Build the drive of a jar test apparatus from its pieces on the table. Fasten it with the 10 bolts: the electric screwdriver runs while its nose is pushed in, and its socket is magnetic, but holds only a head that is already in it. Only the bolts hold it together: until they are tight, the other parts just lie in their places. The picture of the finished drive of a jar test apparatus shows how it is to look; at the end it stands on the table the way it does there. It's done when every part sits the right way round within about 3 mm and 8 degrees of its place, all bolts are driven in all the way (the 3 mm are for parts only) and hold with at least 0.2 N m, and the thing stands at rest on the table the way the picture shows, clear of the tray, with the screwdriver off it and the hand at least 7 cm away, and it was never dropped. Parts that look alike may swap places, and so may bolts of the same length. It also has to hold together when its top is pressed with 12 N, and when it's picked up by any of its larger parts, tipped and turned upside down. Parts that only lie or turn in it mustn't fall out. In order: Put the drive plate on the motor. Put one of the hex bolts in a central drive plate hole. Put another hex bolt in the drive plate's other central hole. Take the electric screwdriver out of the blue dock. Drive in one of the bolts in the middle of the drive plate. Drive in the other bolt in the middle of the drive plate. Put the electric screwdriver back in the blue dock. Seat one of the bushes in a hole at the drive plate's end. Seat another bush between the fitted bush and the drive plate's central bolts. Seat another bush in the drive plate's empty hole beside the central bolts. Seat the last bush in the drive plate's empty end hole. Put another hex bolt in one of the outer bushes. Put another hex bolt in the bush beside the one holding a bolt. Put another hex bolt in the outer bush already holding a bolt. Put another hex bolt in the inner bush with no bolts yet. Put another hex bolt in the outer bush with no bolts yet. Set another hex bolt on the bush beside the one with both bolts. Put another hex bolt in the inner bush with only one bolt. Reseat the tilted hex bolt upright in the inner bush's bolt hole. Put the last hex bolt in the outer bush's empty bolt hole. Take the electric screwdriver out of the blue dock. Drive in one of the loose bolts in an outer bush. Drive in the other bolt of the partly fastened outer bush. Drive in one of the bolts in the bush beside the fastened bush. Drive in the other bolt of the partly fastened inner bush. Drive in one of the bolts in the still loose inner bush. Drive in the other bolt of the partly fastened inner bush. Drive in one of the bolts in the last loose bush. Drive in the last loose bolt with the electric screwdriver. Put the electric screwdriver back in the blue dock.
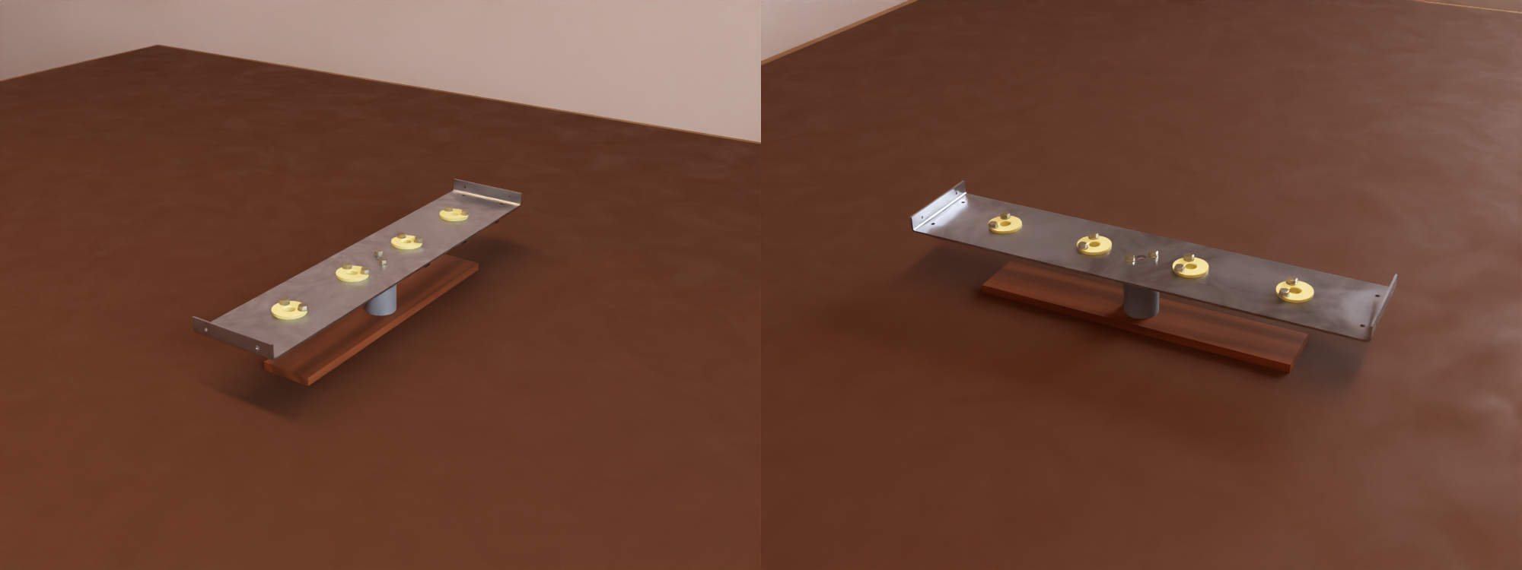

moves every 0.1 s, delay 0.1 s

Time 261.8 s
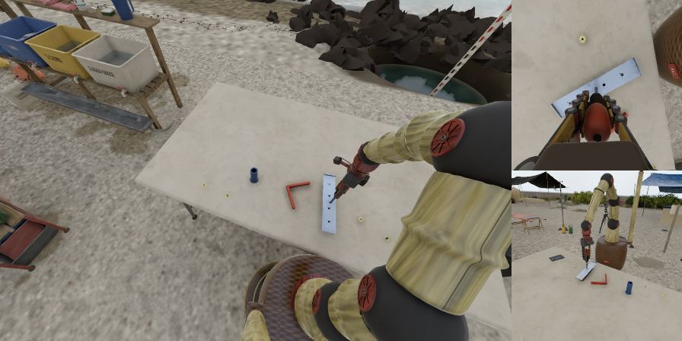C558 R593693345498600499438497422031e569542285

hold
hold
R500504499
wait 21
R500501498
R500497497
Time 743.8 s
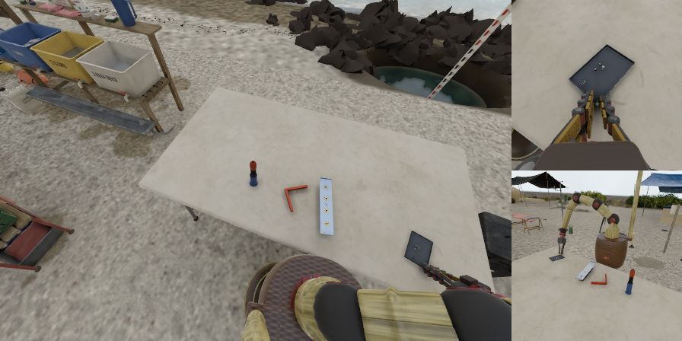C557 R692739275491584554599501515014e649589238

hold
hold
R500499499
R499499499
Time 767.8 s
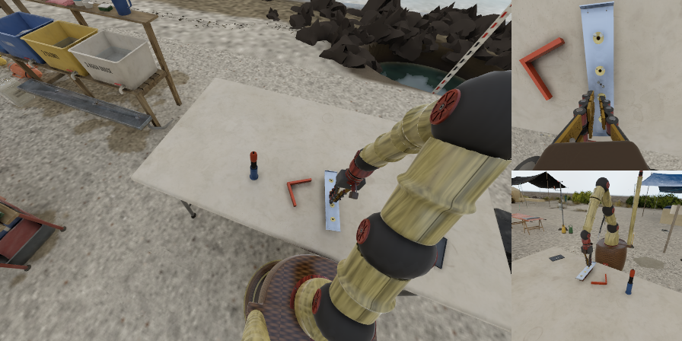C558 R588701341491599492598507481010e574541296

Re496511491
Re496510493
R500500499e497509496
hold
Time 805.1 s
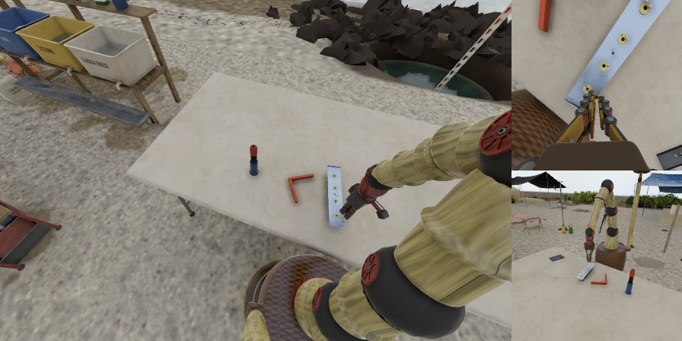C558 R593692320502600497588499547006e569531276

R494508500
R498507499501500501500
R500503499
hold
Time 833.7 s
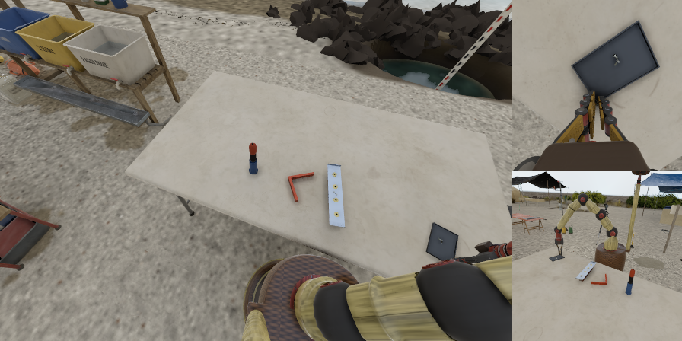C558 R692705275499600499591501542006e625557260

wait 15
R499498499501500500504
hold
hold
hold
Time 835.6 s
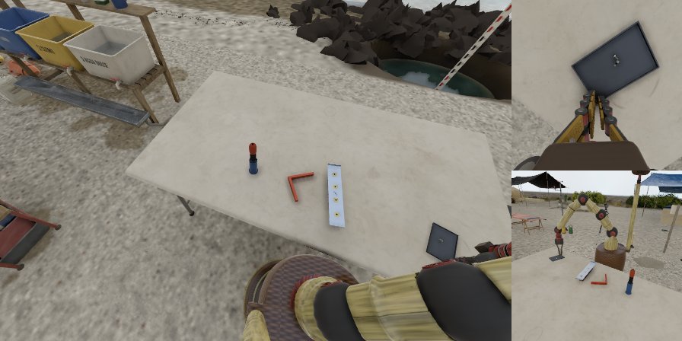C558 R692706275499600500591501542006e625557259

hold
hold
hold
hold
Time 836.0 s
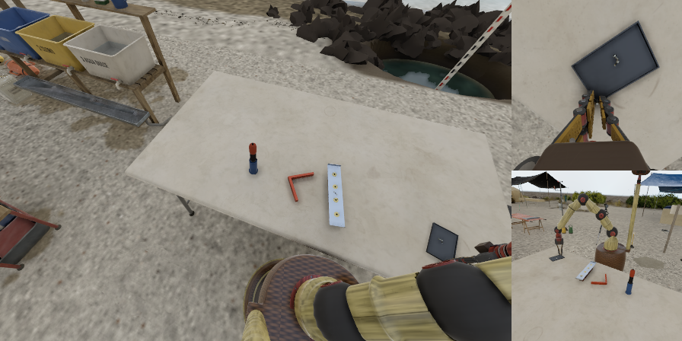C558 R692706275499600500591501542010e625557259

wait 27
R499498500500500500503
R499496499501500500500
R499493499503501500500
R499493498507502502500
R499495498512502504500
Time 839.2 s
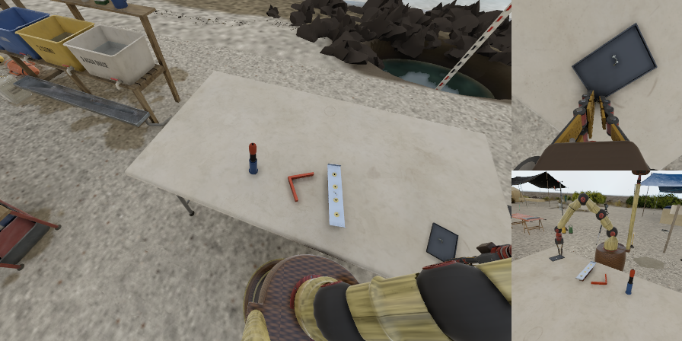C558 R692704275499600503591500541011e625556258

R499497497515503506500
R499498497516503506500
R500498497517503506500
R500498497517503506500
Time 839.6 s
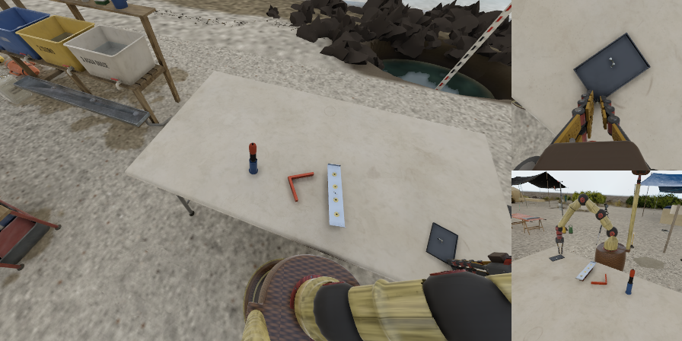C558 R692704275491597523593499537013e628558252

R500498497517503506500
R500499498516503506500
R499500498513503506500
R499501499510502504500
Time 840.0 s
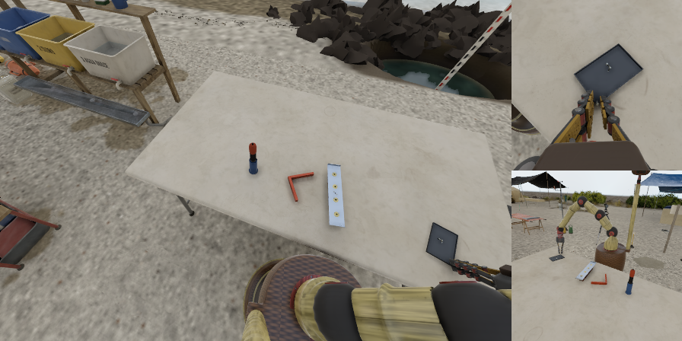C557 R692703275484588545594500533013e633563243

R499502499507501502500
R499503499
R499503498
hold
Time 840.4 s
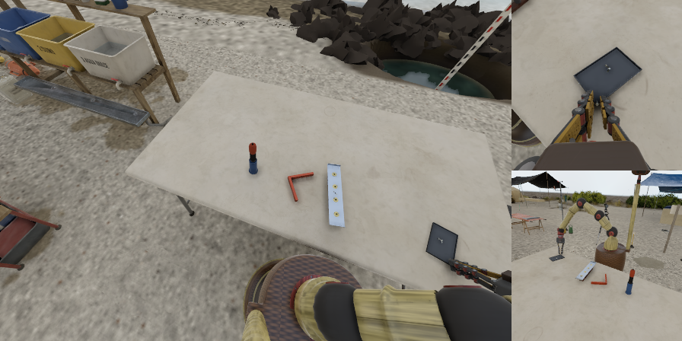C557 R693705275482583552595501532013e636567240

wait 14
R498499500500500500500
hold
hold
hold
hold
hold
hold
hold
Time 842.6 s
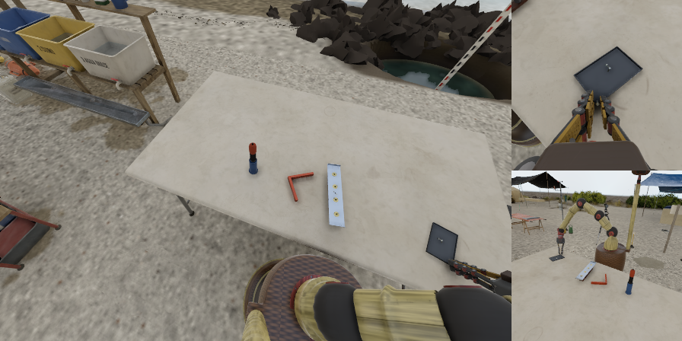C557 R692705274482583552595501532013e637567240

hold
hold
hold
R499499499
hold
hold
R499499499500500500487
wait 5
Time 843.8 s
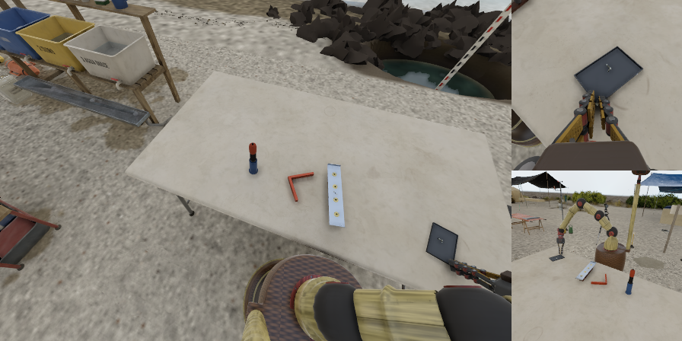C557 R692705274482583552595501532007e637568239

hold
hold
hold
hold
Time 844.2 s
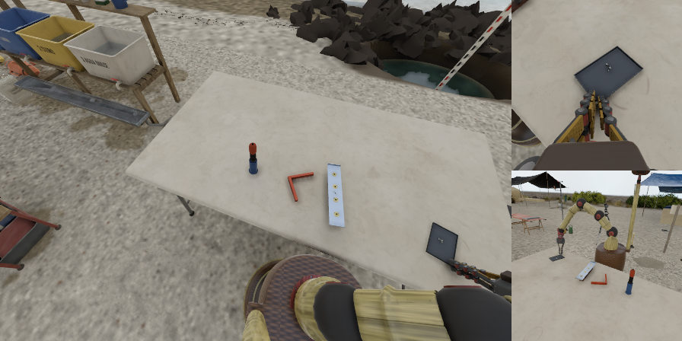C557 R692705274482583552595501532005e637568239

R499498500
hold
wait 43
R499491500
R498483502
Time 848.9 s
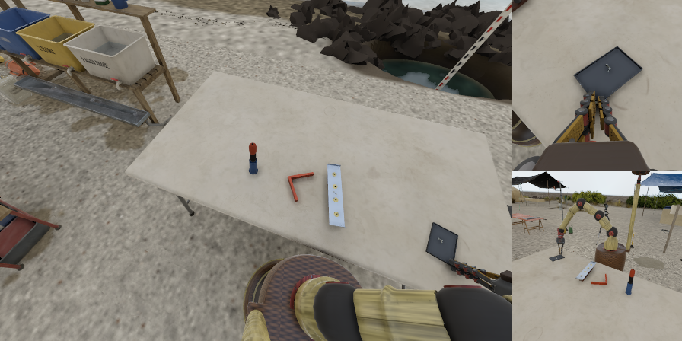C557 R692705274482583552595501532005e637568240

R489480508499499498500
R478481515497498497500
R469485522496498496500
R465489527496498496500
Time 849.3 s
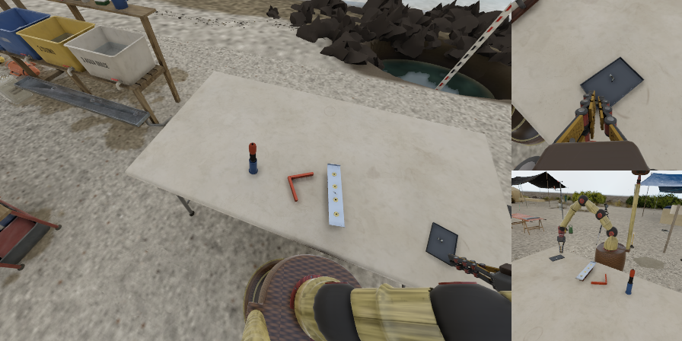C557 R686698279484585550594499533005e630560242

R461493530496497496500
R459493531495496495500
R459492532495496495500
R459492532495497495500
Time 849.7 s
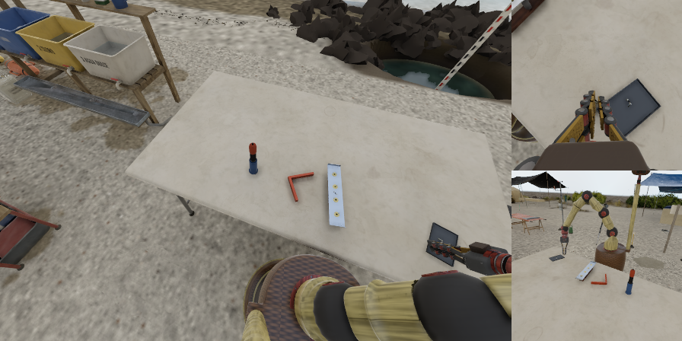C558 R670695292489590543593494537005e618550251

R460494532495497495500
R460495532494496495500
R460495532494496495500e474486522
R460494532495496495500
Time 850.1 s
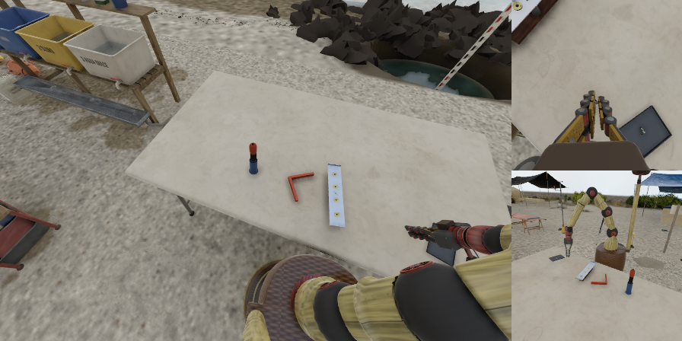C558 R654694305494594534590490542005e605542260

R460493532495497496500
R460493533495497496500
R461492533495496496500
R459492533495496496500
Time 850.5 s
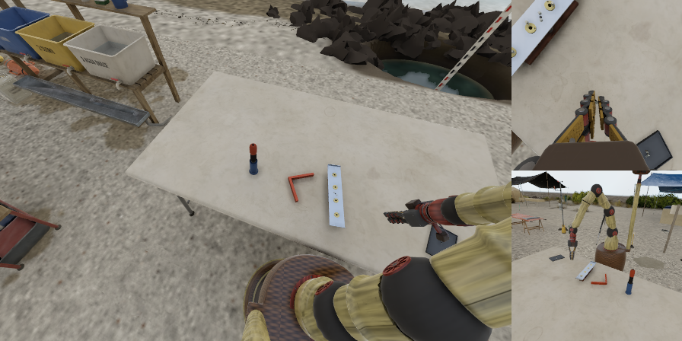C558 R637693319500597526587487547005e592538268

R459493532495496496500
R459494531495496496500
R458495532494496496500
R458495533494497496500
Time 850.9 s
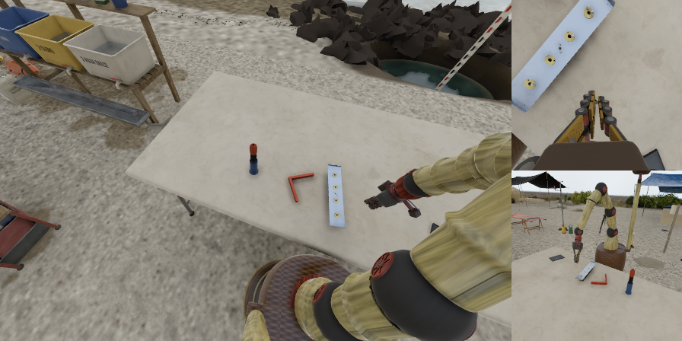C558 R620691333505598517583486554005e581535275

R460494532495497496500
R461495529495497497500
R464497527495497498500
R468498525496497498500
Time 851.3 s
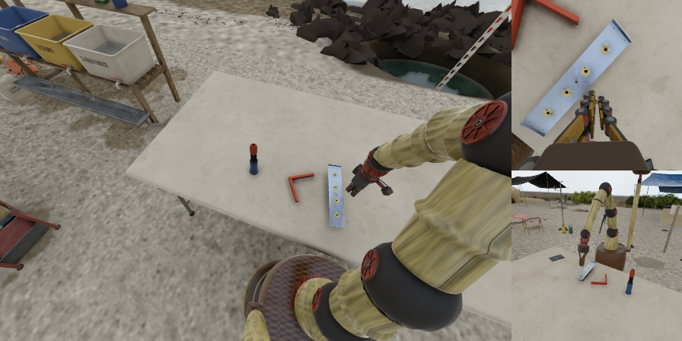C558 R603689346511599509580486559005e571535282

R473500522497497498500
R477503517497498499500
R483506512497499499500
R488508509
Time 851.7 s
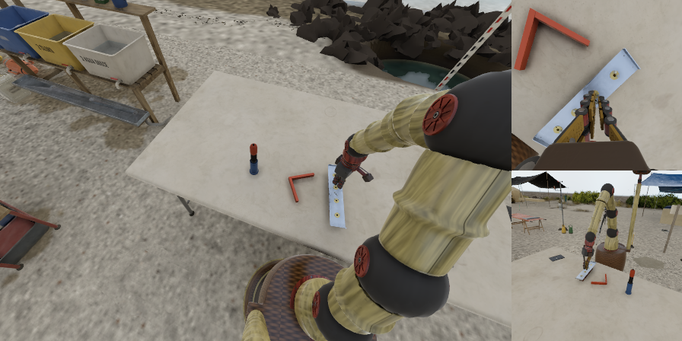C558 R592690354514599503577487562005e565537290

R493509504499499500500
R498509501
hold
R501501499
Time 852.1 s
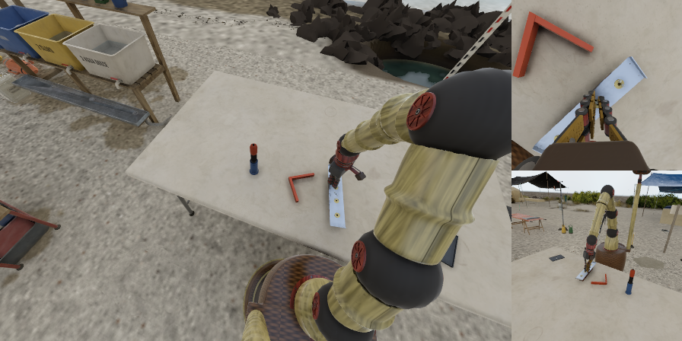C558 R589694356515599502576487563005e564540295

hold
hold
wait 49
R501499499501500500500
R501500499
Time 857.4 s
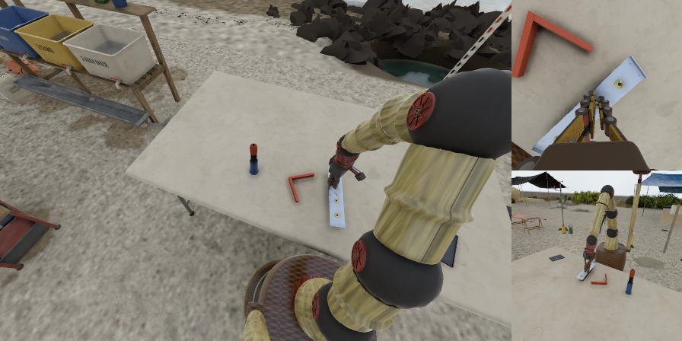C558 R589694356515599502576487563005e564540295

R500500499
R500500499
hold
R501499499
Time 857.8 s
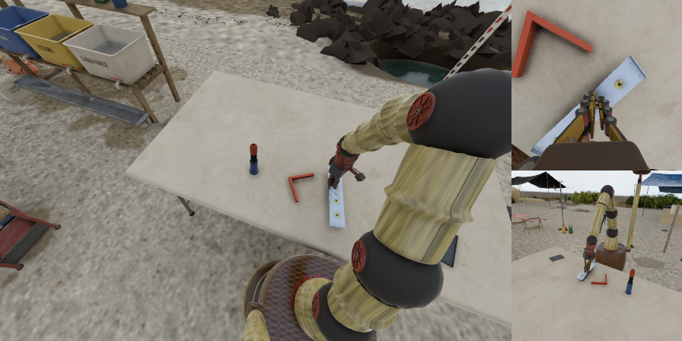C558 R589695356515599503576487563005e565541295

R501498498
hold
R500499499499500499500
R500500500496500497500
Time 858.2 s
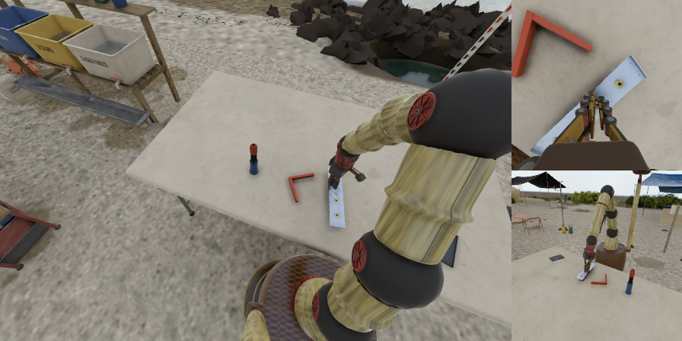C558 R590695356515599503576487563005e565541295

R499501501493500494500
R499501501493500494500
R499500500496501496500
hold
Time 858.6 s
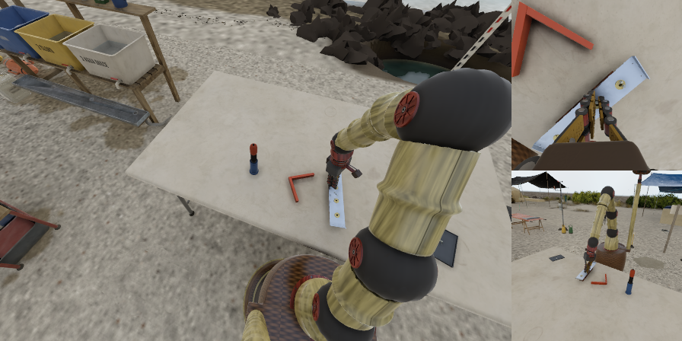C558 R589696356521598495575487565005e563543299

hold
hold
hold
R501499499500500500514
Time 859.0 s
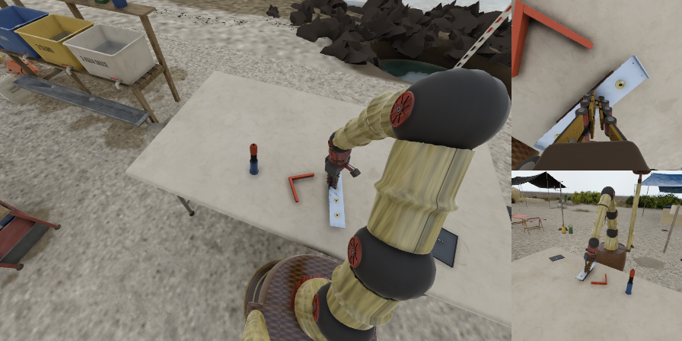C558 R589696356523597494576487564005e562543300

R501499499500500500504
hold
hold
R500498499
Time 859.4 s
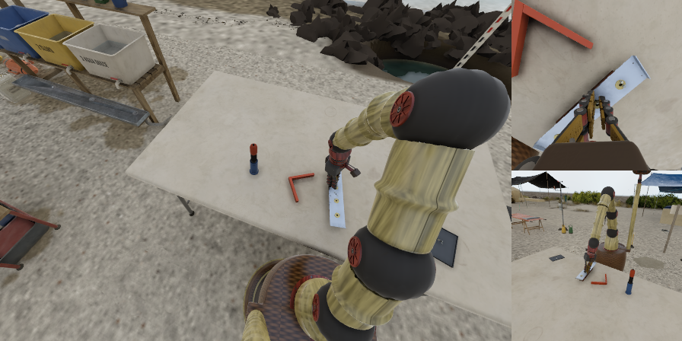C558 R589696356523597494576487564013e562543300

hold
hold
hold
hold
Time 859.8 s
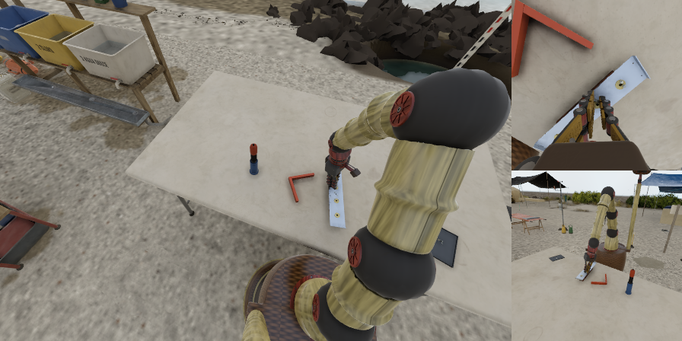C558 R589696356523597494576487564010e562543300

hold
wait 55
R501495499
R501486499
R505481498502504500500
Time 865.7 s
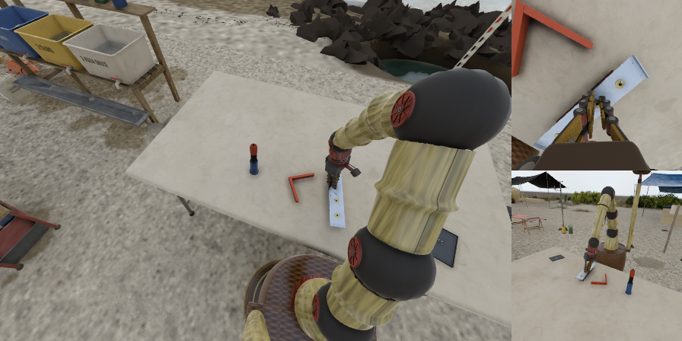C558 R589695356523597494576487564010e562543299

R511481493503511500500
R516487488504516500500
R519492488504518500500
R519497488504518500500
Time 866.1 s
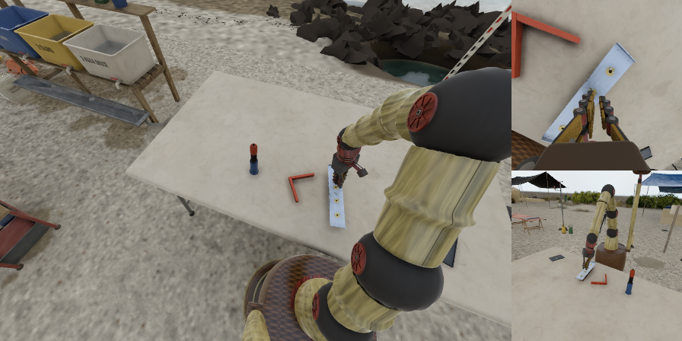C558 R594688354522598495585484550010e563539293

R518499489504518500500
R518500488504518500500
R517500488504518500500
R517500488504518500500
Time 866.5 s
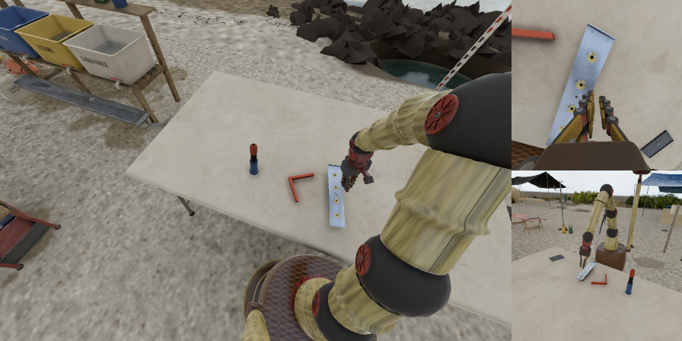C558 R602689349520598495595482524010e567538291

R517501488503518500500
R518501488503518500500
R518500489504518500500
R517499488504519500500
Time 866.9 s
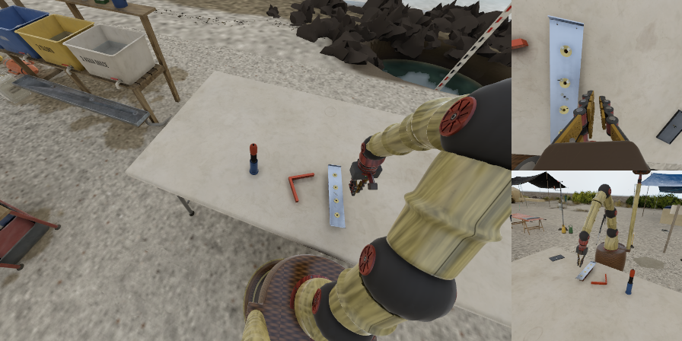C558 R609690345518598495598482497010e571539289

R517499488503519500500
R517500488503518500500
R518500489503518500500
R518500488503518500500
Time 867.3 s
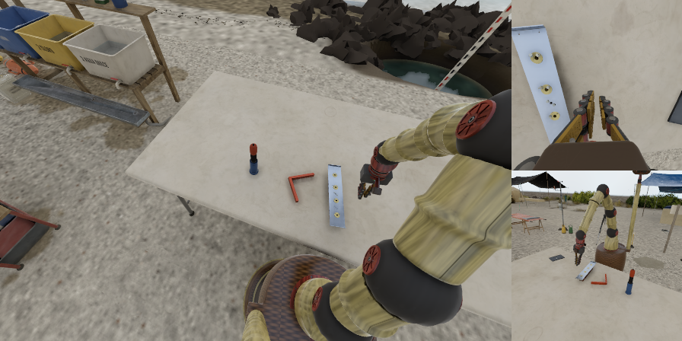C558 R616690341515599495594484469010e575539287

R518500488503518500500
R517500488503518499500
R517499489503518499500
R516499489503518500500
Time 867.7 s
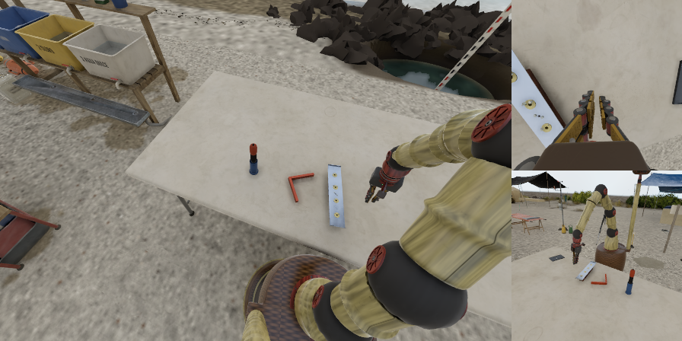C558 R624691336514599496582486445010e579539285

R517500489503518500500
R517501489503518500500
R517500489503519500500
R517499488502519500500
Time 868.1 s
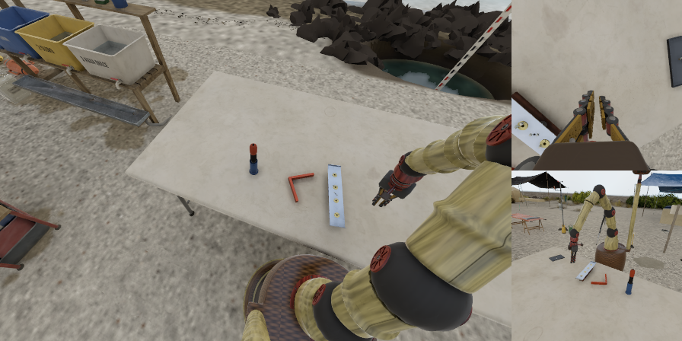C558 R632691333512599497564490424010e583540283

R517499488502518500500
R517500488502518500500
R517500489502518500500
R517501489502518500500
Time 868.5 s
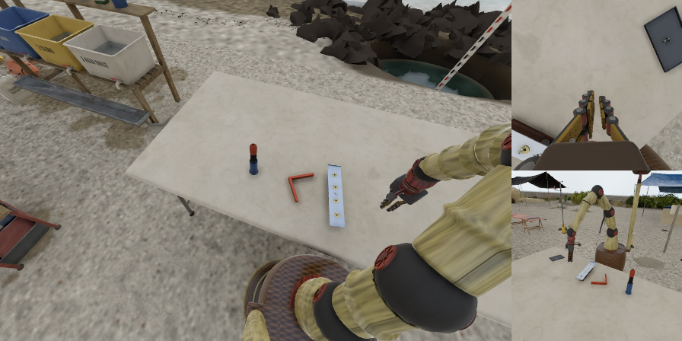C558 R640692328511599497541493409010e587541281

R517501488502518500500
R517500488502519500500
R516499489503519500500
R516500489502518500500
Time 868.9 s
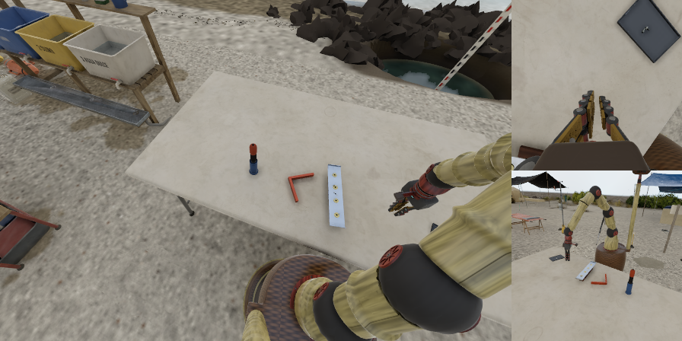C558 R647693324509600497514496401010e592542280

R516500488502518500500
R517500489502518500500
R517500489502518500500
R516501489501519500500
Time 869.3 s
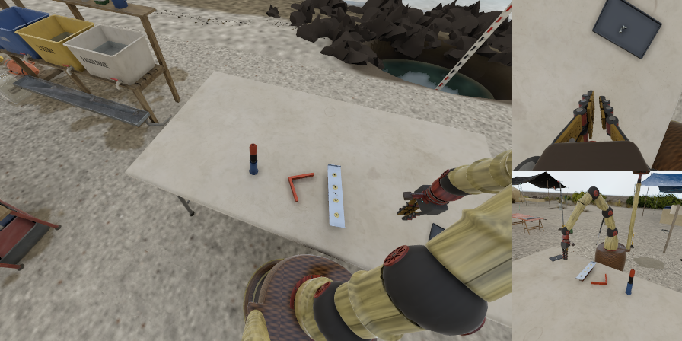C558 R655694320507600498488499401010e596543278

R516500489501519500500
R516500489502518500500
R517500489502518501500
R517499488501518501500
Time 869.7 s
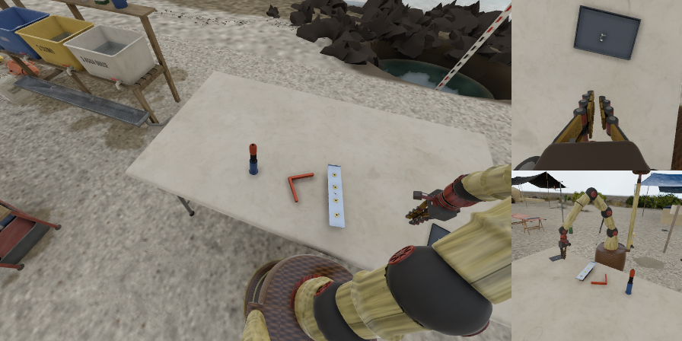C558 R663694315506600499461501408010e601545276

R517498488501518500500
R517499488501519500500
R517499488501519500500
R517500488501518500500
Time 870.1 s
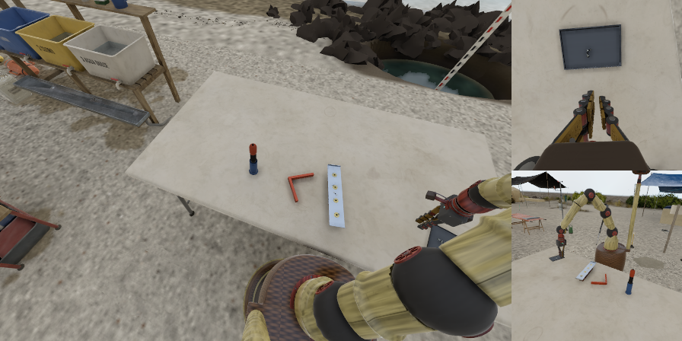C558 R671695311504600499437502422010e606547274

R518500489501518500500
R517501489501518501500
R517500490501518501500
R517500489501519500500
